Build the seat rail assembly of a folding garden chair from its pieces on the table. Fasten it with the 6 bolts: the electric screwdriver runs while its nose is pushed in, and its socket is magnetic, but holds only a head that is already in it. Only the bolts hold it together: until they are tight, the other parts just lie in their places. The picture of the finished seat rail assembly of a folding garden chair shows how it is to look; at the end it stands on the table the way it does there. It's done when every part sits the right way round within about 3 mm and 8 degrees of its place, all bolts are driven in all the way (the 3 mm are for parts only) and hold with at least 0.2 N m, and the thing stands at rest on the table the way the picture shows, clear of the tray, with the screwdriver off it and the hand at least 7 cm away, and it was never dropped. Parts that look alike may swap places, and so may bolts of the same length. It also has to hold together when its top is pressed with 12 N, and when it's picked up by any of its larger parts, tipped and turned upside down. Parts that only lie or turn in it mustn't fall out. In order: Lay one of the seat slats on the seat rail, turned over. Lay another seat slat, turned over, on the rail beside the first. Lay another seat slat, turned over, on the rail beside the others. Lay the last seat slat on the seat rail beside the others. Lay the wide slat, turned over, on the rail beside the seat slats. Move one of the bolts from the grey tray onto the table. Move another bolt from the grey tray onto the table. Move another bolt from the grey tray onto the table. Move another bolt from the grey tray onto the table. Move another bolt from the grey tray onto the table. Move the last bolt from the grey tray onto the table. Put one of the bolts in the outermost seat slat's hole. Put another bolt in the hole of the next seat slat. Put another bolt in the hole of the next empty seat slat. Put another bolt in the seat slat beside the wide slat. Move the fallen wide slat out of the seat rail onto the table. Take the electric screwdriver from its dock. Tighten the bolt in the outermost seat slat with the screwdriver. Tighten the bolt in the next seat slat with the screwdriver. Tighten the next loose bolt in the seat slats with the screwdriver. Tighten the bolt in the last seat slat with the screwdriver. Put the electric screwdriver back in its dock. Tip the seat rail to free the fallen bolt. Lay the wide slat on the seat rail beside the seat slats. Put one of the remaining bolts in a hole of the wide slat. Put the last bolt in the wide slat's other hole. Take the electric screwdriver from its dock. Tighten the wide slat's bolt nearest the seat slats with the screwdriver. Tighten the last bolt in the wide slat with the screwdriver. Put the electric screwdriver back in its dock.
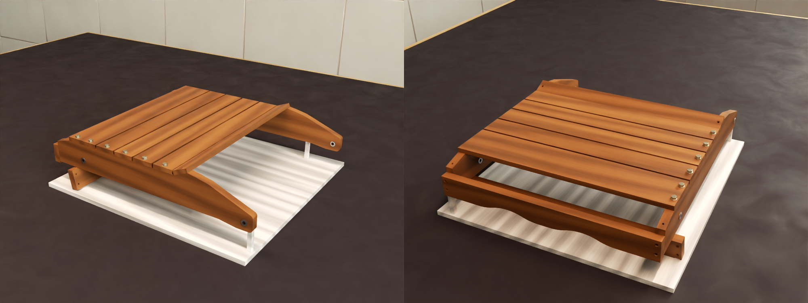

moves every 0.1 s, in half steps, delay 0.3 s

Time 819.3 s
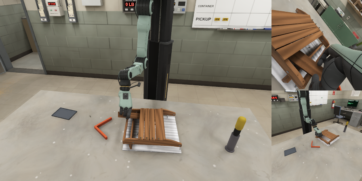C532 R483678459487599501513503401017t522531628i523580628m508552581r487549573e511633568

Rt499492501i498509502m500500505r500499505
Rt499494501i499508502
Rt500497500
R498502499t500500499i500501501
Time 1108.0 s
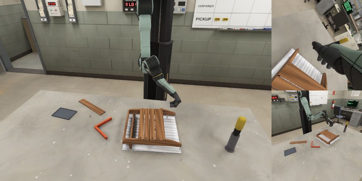C532 R541651450480594474597516483000t579614596i531597625m506601633r483594627e519626546

R589466479473504504500
R590466477473504504500
R588466476473502504500
R588468476473502504500
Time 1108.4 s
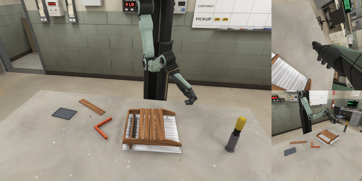C532 R563642443473585454595517475000t579614596i531597625m506601633r483594627e527626547

R590468474472504506500
R590468474474504507500
R588466476474502507500
R588466476473502504500
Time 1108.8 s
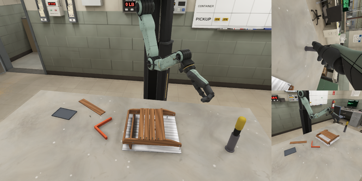C532 R583634437468573440594515469000t579614596i531597625m506601633r483594627e536625547

R588468476473502504500
R588468476472502506500
R590468474472504506500
R588470473475504506500
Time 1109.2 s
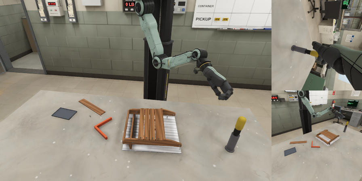C532 R600627432463560429592514464000t579614596i531597625m506601633r483594627e547621545

R578474476478502505500
R563478482481500505500
R544484487485500503500
R526490493492500501500
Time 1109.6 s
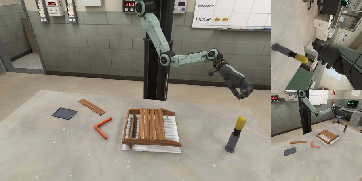C532 R622618425457542420590510457000t579614596i531597625m506601633r483594627e560614542

R509494495
R500500497499498502500
R498500499
hold
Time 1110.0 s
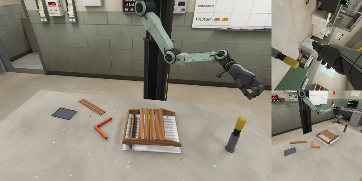C532 R631614423456533417589507456000t579614596i531597625m506601633r483594627e567608540

hold
R500504500
R500514500e500514500
R500528500e500530500
R498540499e500542500
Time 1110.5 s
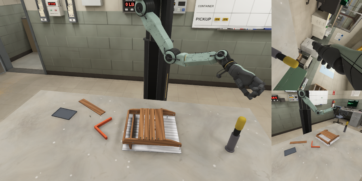C532 R631614423456532416590508456000t579614596i531597625m506601633r483594627e567608540

R498546499e500550500
R499554502e500558500
R499562502e500566500
R500566500e501574498
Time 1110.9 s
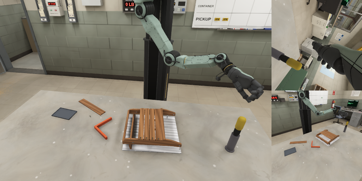C532 R631620423456533416590508456000t579614596i531597625m506601633r483594627e567614540

R500568500e505582497
R500564500e507590495
R501560498e508594493
R501554498e509594492
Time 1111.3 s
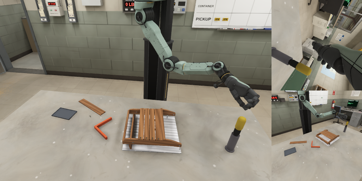C532 R631632423457532416590508457000t579614596i531597625m506601633r483594627e566625541

R501544498e509590492
R501534498e512584492
R501522498e512570492
R500510500e511552493
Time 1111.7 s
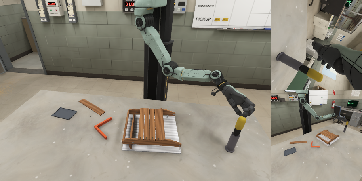C532 R631648423457532416590507457000t579614596i531597625m506601633r483594627e566636541

Re508536493
hold
hold
hold
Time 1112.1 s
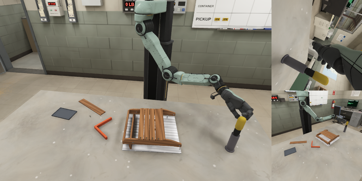C532 R631653423457532416590508457000t579614596i531597625m506601633r483594627e566645541

R500502500
hold
hold
hold
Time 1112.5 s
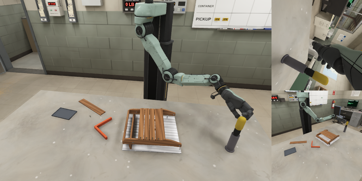C532 R631653423456533416590508456000t579614596i531597625m506601633r483594627e567647540

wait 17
R498500496
R493500487
R485502470
R476508447
R470510432
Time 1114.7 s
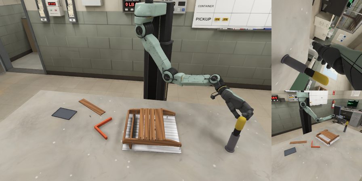C532 R631653422456532416590508456000t579614596i531597625m506601633r483594627e567647540

R466510427
R468506431
R471506441
R473504453
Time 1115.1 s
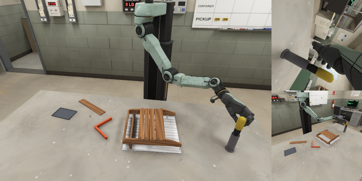C532 R627654414456532416589508456000t579614596i531597625m506601633r483594627e566644534

R479502468
R488500480i499499500
R496498486
R497498490
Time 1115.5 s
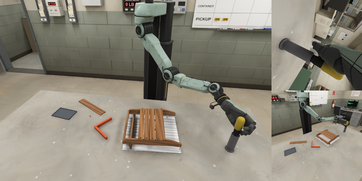C532 R620656398456532416589508456000t579614596i531598625m506601633r483595627e565638526

hold
hold
hold
hold
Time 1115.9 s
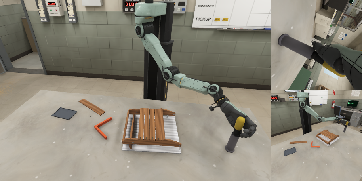C532 R619655395456533416590508456000t579615595i530597625m506601633r483595627e565636524

Ri500494498m500493498r500494497
Ri500484492m501483491r500484491
Ri500485492m500483491r500484491
Ri500486490m500485489r501486490
Ri500501500m500487488r501488488
Rm500489487r501489488
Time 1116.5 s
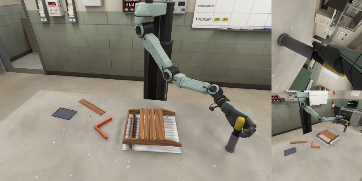C532 R619656395457533416590507456000t579615595i530589622m506593629r483587623e565636524

Ri500504503m500491487r500491487
Rm500494491r500493487
Rt501499501m501501502r500493487
Ri500497498m501499499r500500499
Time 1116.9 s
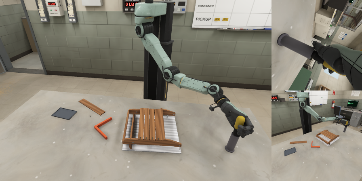C532 R619655395456533416590507456000t578615595i530582617m506575615r484570610e565636523

Ri500496497m501499498r500499499
Ri500495497r500499498
Ri500495496m500498496
Ri500495496m500497496
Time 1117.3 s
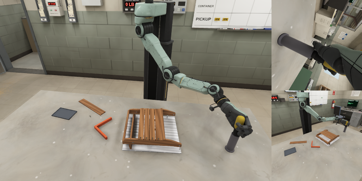C532 R618656394456533417590507456000t578616594i530584619m506571610r484561598e565636523

Ri500495496m500497496r500499497
Ri499495496r500499497
Rm499498496r500499497
Rm499498496r500499497
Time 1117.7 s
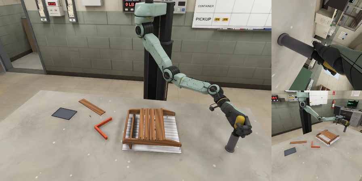C532 R618656394456533417589508456000t579616594i530578615m507569609r484561598e565636523

Rm499498496r500499497
Rr500499497
Ri500497497m500498496r500499497
Rm500498496r500499497
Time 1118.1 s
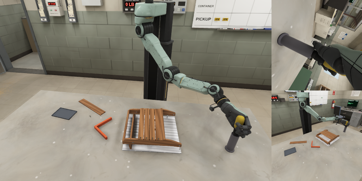C532 R618655394456533416589507456000t579616594i529576614m507568608r484560597e565636523

Ri500497497r500499497
Rm500498496
Ri500497497m500498496r500499497
hold
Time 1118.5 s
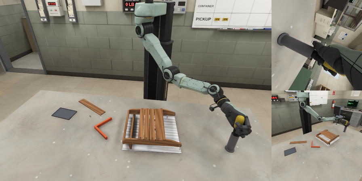C532 R618655394456533416589507456000t579616594i529575613m506566607r484559597e565636523

Ri500497497m500498496r500499497
hold
Ri499497497m500498496r500499496
hold
